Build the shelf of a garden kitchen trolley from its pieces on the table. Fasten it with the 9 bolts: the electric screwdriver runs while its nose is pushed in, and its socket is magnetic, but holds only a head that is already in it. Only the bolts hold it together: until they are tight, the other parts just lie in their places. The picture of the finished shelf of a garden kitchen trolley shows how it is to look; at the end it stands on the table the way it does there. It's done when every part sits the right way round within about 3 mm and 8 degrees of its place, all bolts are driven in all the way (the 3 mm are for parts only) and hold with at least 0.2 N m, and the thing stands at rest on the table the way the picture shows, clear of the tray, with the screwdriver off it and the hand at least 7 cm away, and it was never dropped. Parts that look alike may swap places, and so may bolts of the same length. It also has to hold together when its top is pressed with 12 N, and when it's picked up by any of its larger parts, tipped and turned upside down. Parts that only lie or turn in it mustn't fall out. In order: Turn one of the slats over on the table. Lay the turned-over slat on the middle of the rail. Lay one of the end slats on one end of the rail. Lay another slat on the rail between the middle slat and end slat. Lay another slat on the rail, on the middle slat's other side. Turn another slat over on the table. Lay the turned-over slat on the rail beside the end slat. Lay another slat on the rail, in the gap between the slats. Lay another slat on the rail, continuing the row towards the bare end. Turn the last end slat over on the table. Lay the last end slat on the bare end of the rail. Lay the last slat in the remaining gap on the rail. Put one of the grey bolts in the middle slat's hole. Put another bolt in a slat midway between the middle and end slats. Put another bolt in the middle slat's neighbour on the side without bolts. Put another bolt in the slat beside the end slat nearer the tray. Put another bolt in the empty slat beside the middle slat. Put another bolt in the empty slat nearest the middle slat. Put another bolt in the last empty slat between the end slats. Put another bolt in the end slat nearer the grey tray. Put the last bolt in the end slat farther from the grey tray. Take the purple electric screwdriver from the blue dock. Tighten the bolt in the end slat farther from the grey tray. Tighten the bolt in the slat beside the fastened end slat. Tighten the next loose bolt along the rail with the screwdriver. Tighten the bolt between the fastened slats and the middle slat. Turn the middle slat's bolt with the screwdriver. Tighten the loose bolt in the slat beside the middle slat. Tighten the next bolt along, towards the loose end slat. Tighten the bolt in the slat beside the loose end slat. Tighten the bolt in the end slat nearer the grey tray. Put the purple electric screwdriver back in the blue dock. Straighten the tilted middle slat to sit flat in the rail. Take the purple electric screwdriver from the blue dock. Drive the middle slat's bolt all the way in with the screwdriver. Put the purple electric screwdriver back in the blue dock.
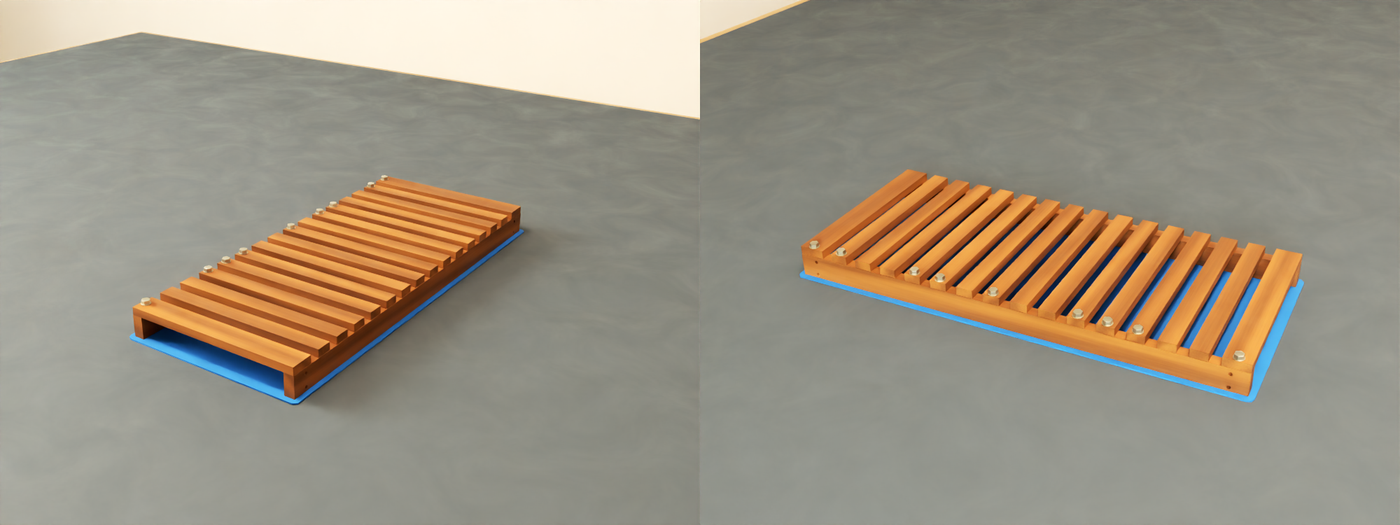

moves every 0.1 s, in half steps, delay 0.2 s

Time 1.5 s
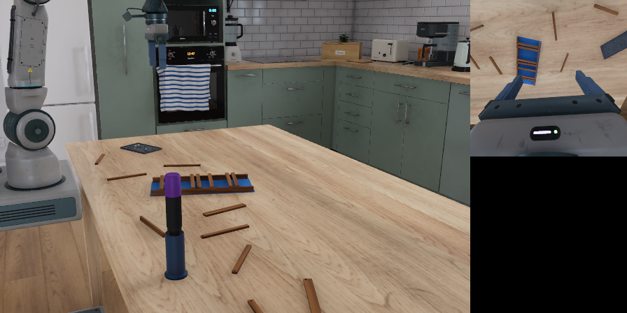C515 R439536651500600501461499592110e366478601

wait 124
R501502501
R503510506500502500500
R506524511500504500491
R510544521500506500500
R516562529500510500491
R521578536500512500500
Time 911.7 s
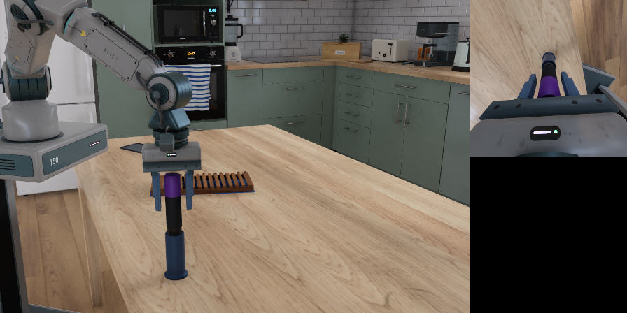C515 R469591485499600499401499487050e399493521

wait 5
R499494501
R499484501
R499464501
R500442500
R501424499
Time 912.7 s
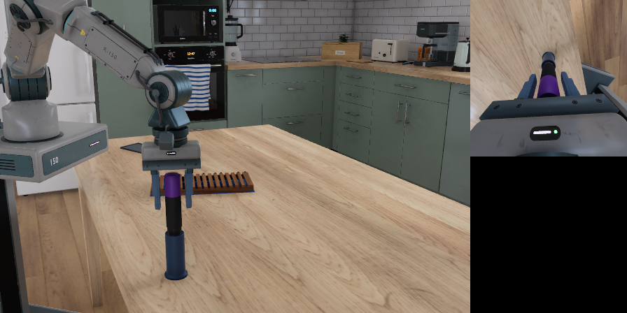C515 R468589486499600499401499487050e398491522

R501414499
R500414500
R501418501
R500434500e489484509
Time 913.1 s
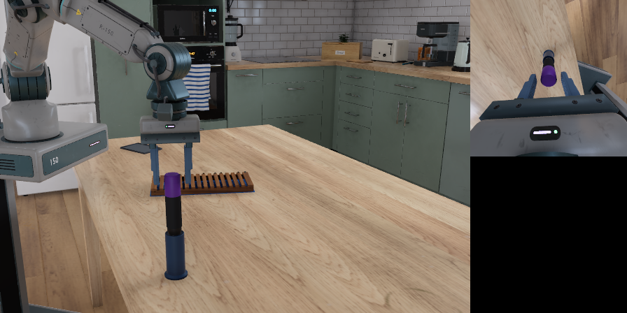C515 R468573485499600499401499487050e396484526

R500456500
R499476499
hold
hold
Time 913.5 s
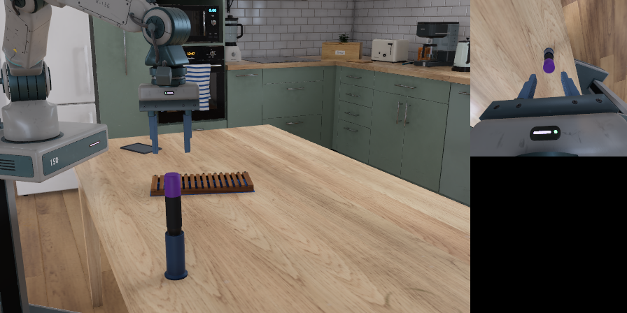C515 R468560485499600499401499487050e394481528

hold
hold
hold
hold
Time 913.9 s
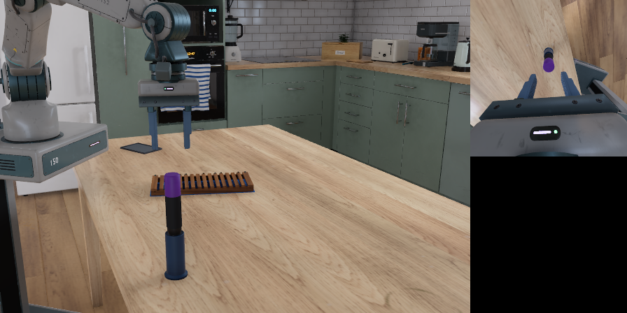C515 R468560485499600499401499487050e394481528

hold
hold
hold
hold
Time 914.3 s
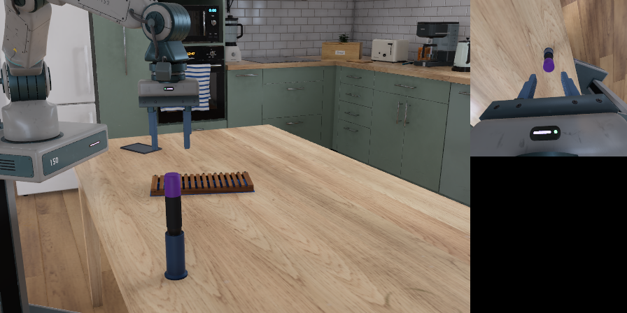C515 R468560485499600499401499487050e394481528

hold
hold
hold
hold
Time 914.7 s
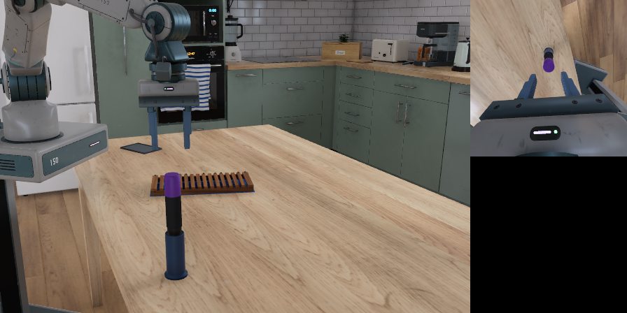C515 R468560485499600499401499487050e394481528

done
